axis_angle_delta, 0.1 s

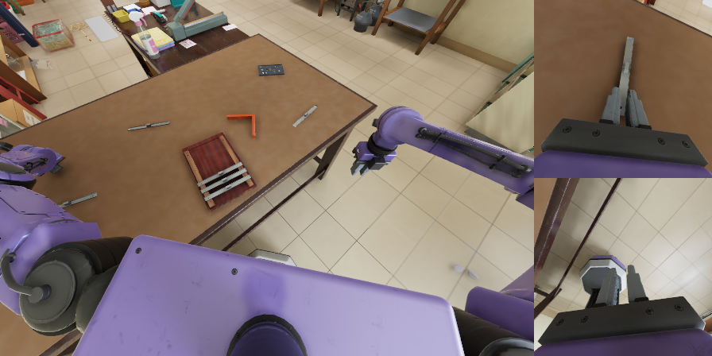R 479 -230 112, 0 0 -100, 16 -99 0, 19. L 337 924 32, 22 71 -67, 95 -31 -1, 15. Base. Camera 114 13 633, 47 9 -88, 19 -98 0

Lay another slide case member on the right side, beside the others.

right position: 0.0 0.0 0.0
left position: 3.9 -2.4 3.5; rotation: -0.18 0.05 -0.98 3.3; gripper: 0.0
base: 0.0 0.0 0.0
